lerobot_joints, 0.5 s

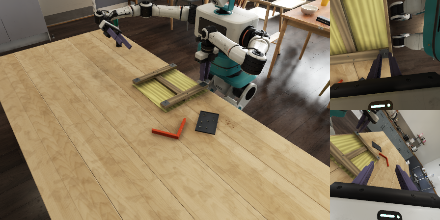R joints 98 45 -100 43 -10 96 48, 563 -236 242, -6 95 -30, 74 25 62, 72. L joints 99 34 -85 135 -78 92 13, 273 101 86, 0 0 -100, -100 -2 0, 22. Torso joints 224. Base. Camera 1138 889 839, -46 -61 -65, -80 60 -1
{"right_j1.pos": 97.6, "right_j2.pos": 45.4, "right_j3.pos": -100.4, "right_j4.pos": 43.3, "right_j5.pos": -10.4, "right_j6.pos": 96.1, "right_j7.pos": 47.8, "right_grip.pos": 56, "left_j1.pos": 98.5, "left_j2.pos": 34.3, "left_j3.pos": -84.6, "left_j4.pos": 135.5, "left_j5.pos": -77.8, "left_j6.pos": 92.0, "left_j7.pos": 12.8, "left_grip.pos": 17, "t1.pos": 223.6, "forward.pos": 0.0, "left.pos": 0.0, "turn_left.pos": 0.0}

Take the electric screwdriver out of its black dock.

{"right_j1.pos": 113.5, "right_j2.pos": 51.7, "right_j3.pos": -106.7, "right_j4.pos": 42.2, "right_j5.pos": -20.0, "right_j6.pos": 91.3, "right_j7.pos": 52.7, "right_grip.pos": 56, "left_j1.pos": 99.8, "left_j2.pos": 34.3, "left_j3.pos": -83.1, "left_j4.pos": 134.9, "left_j5.pos": -75.3, "left_j6.pos": 93.0, "left_j7.pos": 12.6, "left_grip.pos": 17, "t1.pos": 223.2, "forward.pos": 0.1, "left.pos": 0.0, "turn_left.pos": 0.0}
